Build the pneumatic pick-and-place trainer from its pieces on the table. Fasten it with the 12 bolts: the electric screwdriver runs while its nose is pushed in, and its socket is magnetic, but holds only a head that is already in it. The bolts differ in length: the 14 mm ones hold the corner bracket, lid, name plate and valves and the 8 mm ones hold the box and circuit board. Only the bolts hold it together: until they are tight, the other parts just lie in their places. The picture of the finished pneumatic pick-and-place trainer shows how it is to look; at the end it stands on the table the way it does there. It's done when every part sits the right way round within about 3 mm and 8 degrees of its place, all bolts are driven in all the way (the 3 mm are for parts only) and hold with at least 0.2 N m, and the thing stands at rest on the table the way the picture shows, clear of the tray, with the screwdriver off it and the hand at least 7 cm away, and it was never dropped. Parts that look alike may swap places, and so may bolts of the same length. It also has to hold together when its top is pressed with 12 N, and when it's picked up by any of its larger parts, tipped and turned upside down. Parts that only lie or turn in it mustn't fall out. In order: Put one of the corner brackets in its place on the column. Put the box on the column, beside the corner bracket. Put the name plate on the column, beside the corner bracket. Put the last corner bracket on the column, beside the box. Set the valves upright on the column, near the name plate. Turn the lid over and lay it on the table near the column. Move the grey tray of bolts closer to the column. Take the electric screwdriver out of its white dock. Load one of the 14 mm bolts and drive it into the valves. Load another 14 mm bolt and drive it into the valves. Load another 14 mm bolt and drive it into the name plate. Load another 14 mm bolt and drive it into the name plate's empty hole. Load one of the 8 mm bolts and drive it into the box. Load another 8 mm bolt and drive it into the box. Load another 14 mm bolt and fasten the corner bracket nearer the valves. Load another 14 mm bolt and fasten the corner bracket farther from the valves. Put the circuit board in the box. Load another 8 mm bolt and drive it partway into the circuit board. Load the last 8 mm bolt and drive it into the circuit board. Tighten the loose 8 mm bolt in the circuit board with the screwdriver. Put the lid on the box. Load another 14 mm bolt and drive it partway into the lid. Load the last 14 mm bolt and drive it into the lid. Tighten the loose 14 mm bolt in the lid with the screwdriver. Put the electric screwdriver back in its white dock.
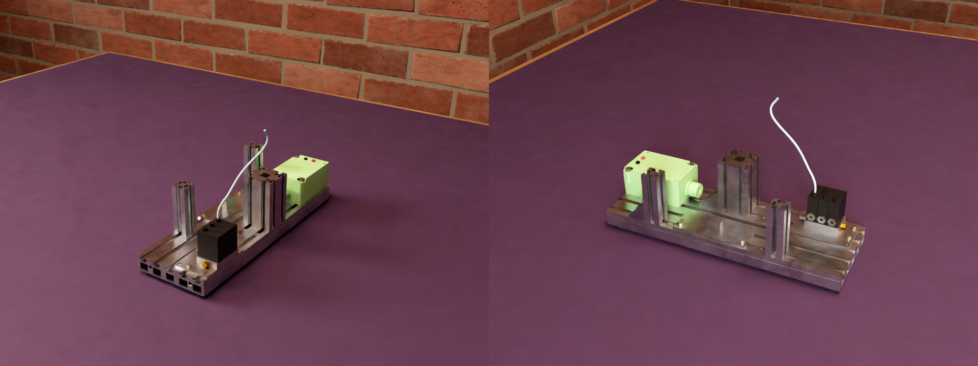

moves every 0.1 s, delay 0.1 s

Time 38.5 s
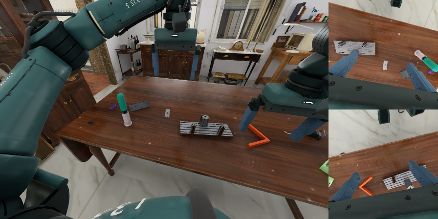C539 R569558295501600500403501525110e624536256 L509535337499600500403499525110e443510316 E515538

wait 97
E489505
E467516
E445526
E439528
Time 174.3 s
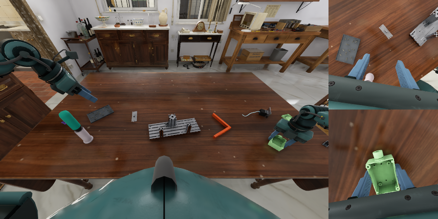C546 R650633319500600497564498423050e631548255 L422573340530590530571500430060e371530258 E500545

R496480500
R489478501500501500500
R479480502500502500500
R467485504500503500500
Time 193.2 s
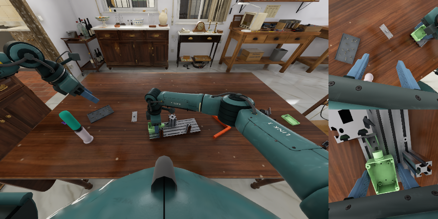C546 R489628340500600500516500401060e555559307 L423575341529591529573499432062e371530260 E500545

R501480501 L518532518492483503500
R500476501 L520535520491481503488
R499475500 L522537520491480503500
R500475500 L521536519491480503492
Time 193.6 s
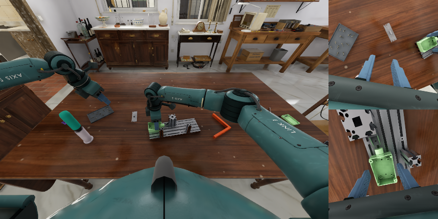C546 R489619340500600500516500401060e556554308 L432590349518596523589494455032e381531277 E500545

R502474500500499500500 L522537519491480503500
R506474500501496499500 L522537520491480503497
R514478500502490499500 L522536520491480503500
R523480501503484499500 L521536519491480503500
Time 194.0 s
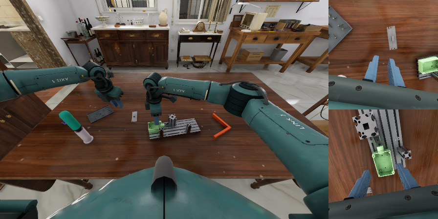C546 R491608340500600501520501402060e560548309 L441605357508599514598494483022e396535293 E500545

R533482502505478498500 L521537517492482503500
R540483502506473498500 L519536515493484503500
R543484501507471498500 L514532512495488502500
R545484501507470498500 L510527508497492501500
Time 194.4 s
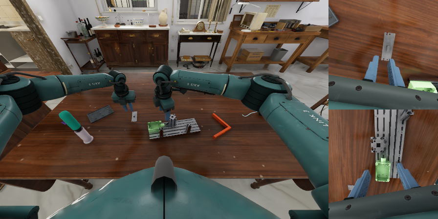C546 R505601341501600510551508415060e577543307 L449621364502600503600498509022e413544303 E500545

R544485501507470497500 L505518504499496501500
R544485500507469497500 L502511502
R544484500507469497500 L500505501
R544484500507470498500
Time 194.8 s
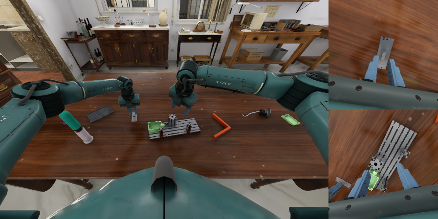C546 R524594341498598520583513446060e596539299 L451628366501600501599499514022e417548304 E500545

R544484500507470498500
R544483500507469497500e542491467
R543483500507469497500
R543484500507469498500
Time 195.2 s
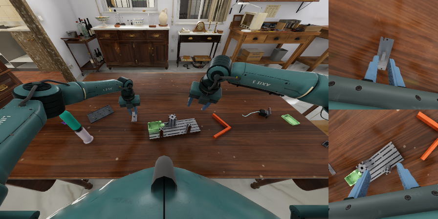C546 R542588341490596528598513489060e614537286 L451629366501600501599499514022e417548304 E500545

R544486499507469498500
R543485500507469497500
R543485499507469497500
R542484499507470498500
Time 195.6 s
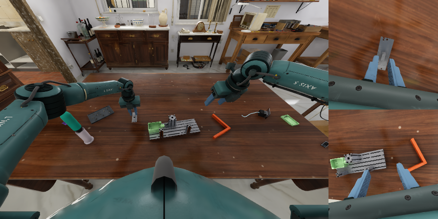C546 R558583341481593531595510528060e623537273 L451629366501600501599499514022e417549304 E500545

R538486499507473498500
R533488500506476498500
R524492500504482498500
R515495500503489499500
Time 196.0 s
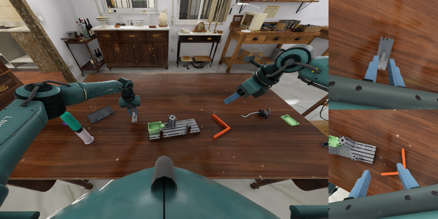C546 R574577340472591530577503563060e630537261 L451629366501600501599499514022e417549304 E500545

R506497500501495499500
hold
R499500501500500500500
hold
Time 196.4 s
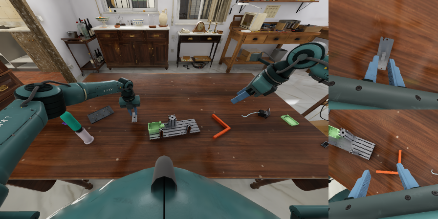C546 R578575340470591529570500571060e631537259 L451629366501600501599499514022e417549304 E500545

hold
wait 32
L500500500500500500503
L500502500
L500504501499500500494
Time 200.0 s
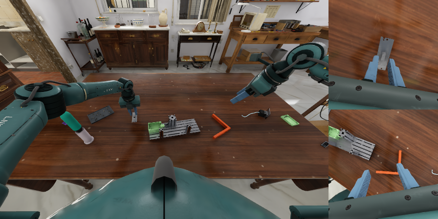C546 R578575341470591530570500571060e631537259 L451629366501600501599499514022e417549304 E500545

L500507501
L500510501
L500511501
L500510501
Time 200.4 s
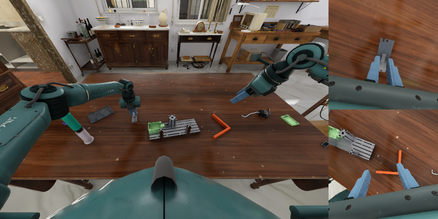C546 R578575341470591530570500571060e631537259 L451633366501600500599499514016e419551304 E500545

L500507501
L499504500
hold
hold
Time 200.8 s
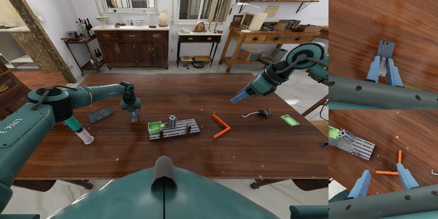C546 R578575341470591530570500571060e631537259 L451635367501600500599499514016e420552304 E500545

L500500500500500500484
hold
hold
hold
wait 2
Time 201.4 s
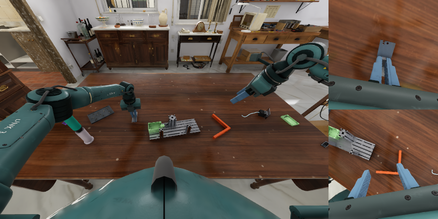C546 R578575341470591530570500571060e631537259 L451635366501600500599499514007e420552304 E500545

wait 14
L500499500
L500496500
L500492500
L500485500
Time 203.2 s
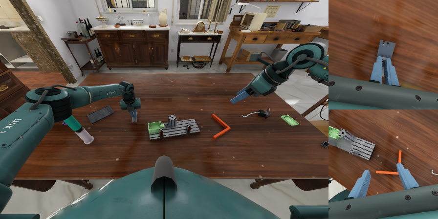C546 R578575341470591530570500571060e631537259 L451634366501600500599499514007e420552304 E500545

L500477500
L500469500
L500464500
L500461500
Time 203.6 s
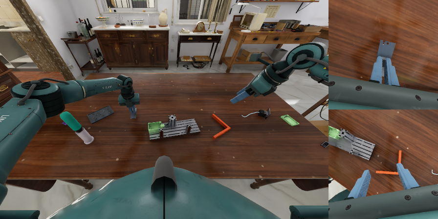C546 R578575341470591530570500571060e631537259 L451622366501600501599499514007e416545304 E500545

L500464499
L500472499
L501481500
L500492500
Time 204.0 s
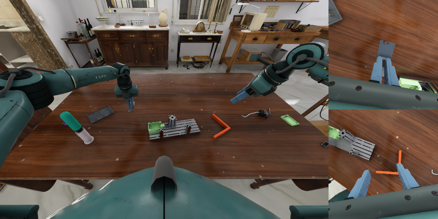C546 R578575341470591530570500571060e631537259 L451609366501600500599499514007e414539303 E500545

L500498500
hold
hold
L500500500
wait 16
B500498500
B500495500
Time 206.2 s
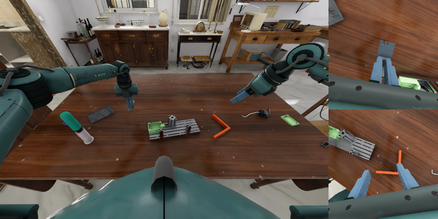C546 R578575341470591530570500571060e631537259 L451609366501600500599499514007e414538303 E500545

R501500500 B500490500
B500486500
B500482500
B500478500
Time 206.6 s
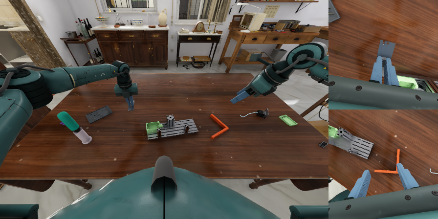C546 R578575341470591530570500571060e632537259 L451609366501600500599499514007e415538303 E500545

B500474500
B500471500
B500469499
B500466499
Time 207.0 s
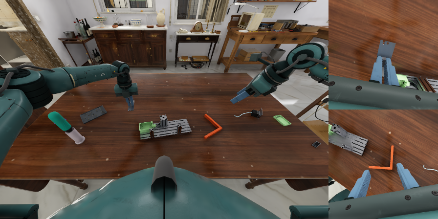C546 R578575341470591530570500571060e632537259 L451609366501600500599499514007e415538303 E500545

B500464500
B500462500
B499461500
B499460500
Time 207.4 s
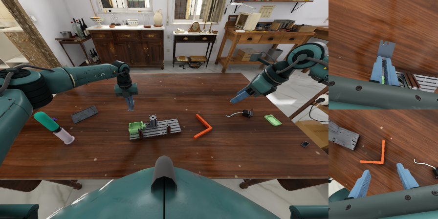C546 R578575341470591530570500571060e633537259 L451609366501600500599499514007e416538303 E500545

B500461500
B500461499
B500461499
B500462500
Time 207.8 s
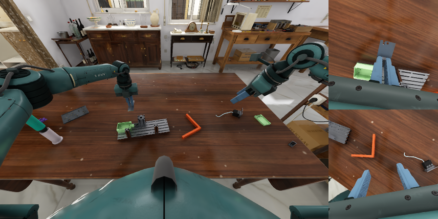C546 R578575341470591529570500571060e633537259 L451609366501600500599499514007e416538303 E500545

B500464500
B500467500
B500470500
B500472500
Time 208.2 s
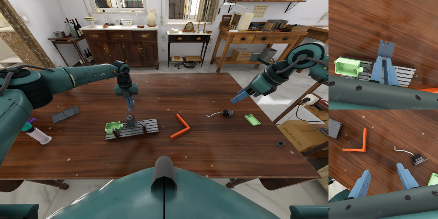C546 R578575341470591530570501571060e632537259 L451609366500600500599500514007e415538303 E500545

B500475500
B500479500
B500483500
B500487500
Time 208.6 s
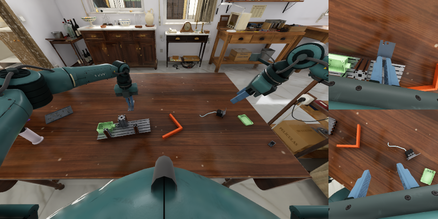C546 R578575341470591530570501571060e630537259 L451609366500600500599500514007e413538303 E500545

B500491500
B500495500
hold
hold
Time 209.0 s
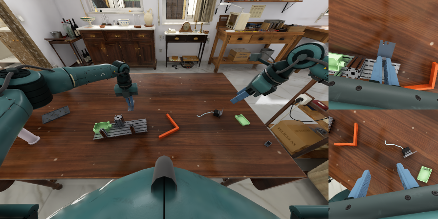C546 R578575341470591530570501571060e630537259 L451609366500600500599499514007e414538303 E500545

hold
hold
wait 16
L500500499500499500500
L499500497500496500500
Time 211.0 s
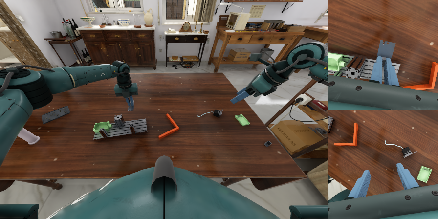C546 R578575341470591530570500571060e631537259 L451609366501600500599499514007e414538303 E500545

L497500494500492500500
L495499489500486500500
L494499485500480500500
L492498482500475500500
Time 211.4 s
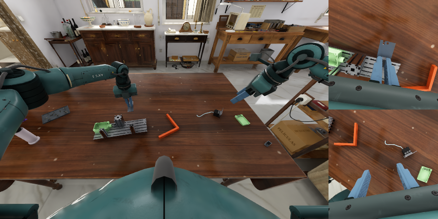C546 R578575341470591530570500571060e631537259 L450609363500600501596499530007e409537301 E500545

L492498480500473500500
L491499479499472500500
L492500478499472500500
L492500479500471500500
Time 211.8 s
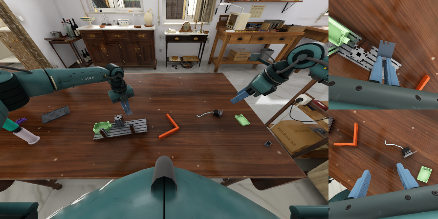C546 R578575341470591530570500571060e631537259 L447608355500600501580499560007e402536298 E500545

L492499479500471500500
L491499479499471500500
L491499478499472500500
L491499478500471500500e484494486
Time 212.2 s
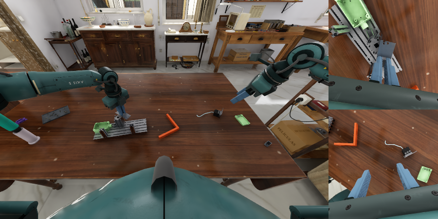C546 R578575341470591530570501571060e631537259 L443608345500600501544499590007e393534291 E500545

L491499479500472500500
L492499480500472500500
L492502480499473500500
L493506484499478500500
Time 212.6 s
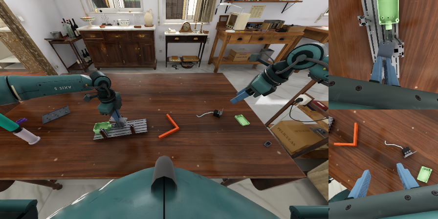C546 R578576341470591530570500571060e631537259 L439608336500600501505499600007e387533285 E500545

L494512487500483500500
L497519492500489500500
L498524496500494500500
L500526499
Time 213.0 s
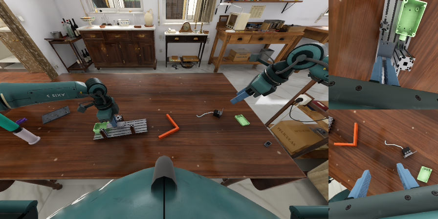C546 R578576341470591530570500571060e631537259 L437614332500600501483499599007e385536283 E500545

L500526499
L500521500500500500500
L501516500
L501511500e503501503
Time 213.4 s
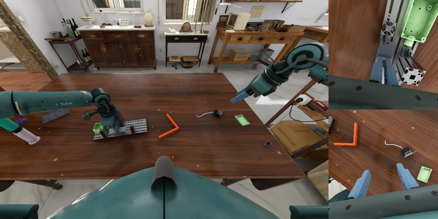C546 R578576341470591530570500571060e631537259 L437623331500600500482500598007e386540284 E500545

L500507500
hold
hold
hold
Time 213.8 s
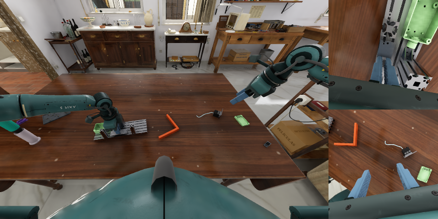C546 R578577341470591530570500571060e631537259 L437627331500600501482499598007e387541285 E500545

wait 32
L500501500
L500502500
L500504500500499500500
L500505501
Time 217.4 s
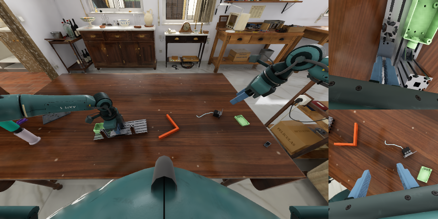C546 R578577341470591530570500571060e631537259 L437628331500600501482499598007e387542285 E500545

L500504501
L500503500
L500502500
L500502500
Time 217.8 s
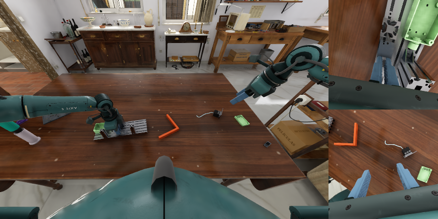C546 R578577341470591530570500571060e631537259 L437630331500600501481499598007e388542286 E500545

L500502500
hold
L500501500
hold
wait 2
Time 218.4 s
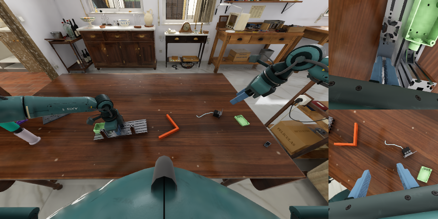C546 R578577341470591530570500571060e631537259 L437630332500600501481499598007e388543286 E500545

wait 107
L500501500499500500514
L500501500499500500509
L500501500
hold
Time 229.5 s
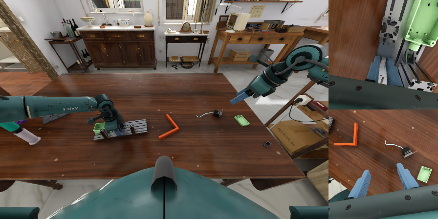C546 R578576341470591530570500571060e631538259 L437630332500600500481500598016e388543286 E500545

hold
R502502499500502500500 L500499500
R506504498499504500496 L500497500
R512509496497509500500 L500493500
R518514495495515501495 L500489501
R525519492494520501500 L500484501
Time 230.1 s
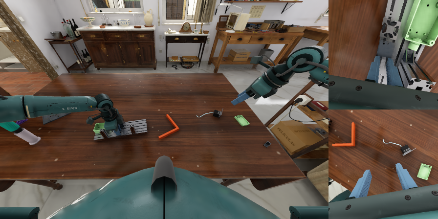C546 R582579339472591530577502564052e632538256 L437629331500600500481500598016e388542285 E500545

R531522491493524500496 L500480500
R534523490493526500500 L499476500
R534523489493527501495 L500472500500500500505
R534524489493527501500 L499471501501502500500
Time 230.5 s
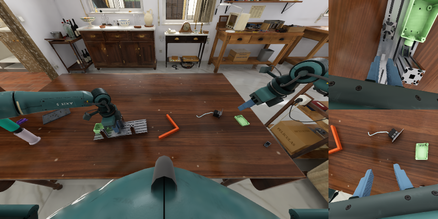C546 R593587336480594529592508538047e633539251 L437621332500600500481500598016e386539284 E500545

R534525489492526500496 L498472501501506501504
R533524490492526500500 L496476502502513501500
R533523489492526501496 L495480503504519502506
R533524488493526501500 L494483504505524503500e495490493
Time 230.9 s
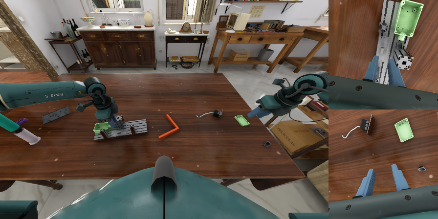C546 R607597332490596524599511499038e634540247 L437610332499600502490498600022e384535282 E500545

R533525488493526500500 L494485504506528503506
R532524488492526500500 L493486504506530503500
R532523488492526501500 L493486504506531503506
R532524487492527501500 L493486504507531503500
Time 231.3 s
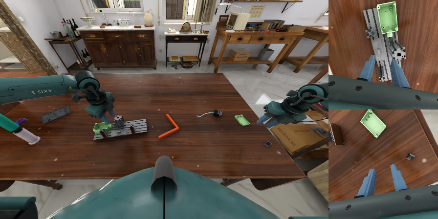C546 R623608326497599515589509456034e634541245 L433601334498599512535489593038e381531277 E500545

R532525488493526500503e499500504 L493486505507531503506
R530525488493524500500 L493486504506530504500
R527526490494522500500 L494486504506530504506
R522526492495518500496 L494487504506531503500
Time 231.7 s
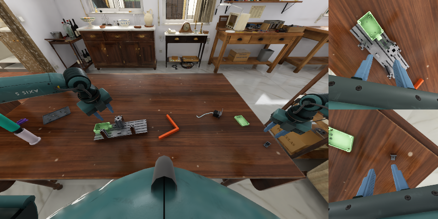C546 R636620321500600505567504426037e634543247 L430597336500598522572484568050e377531271 E500545

R516522494496513500500 L495486505507531503505
R508517496498507500500 L494486504507530503500
R504513499 L494486504506531503500
R501507500 L494486503506531503500
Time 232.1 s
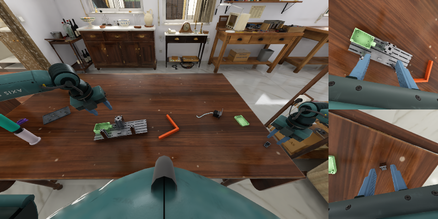C546 R641628318500600500554500416033e633545250 L428591337508595530595483528057e374531265 E500545

R500503500500500500500 L495486503507530503500
L494485503507531503500
L494485503506531504506e496497490
L495485503506531504500
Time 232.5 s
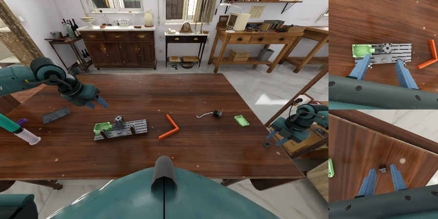C546 R641630318500600500554500416033e633545250 L425585339518593533598487483057e371531260 E500545

L495486502507530503500
L495488502506528503497
L496489501505526503500
L497491501504521502500
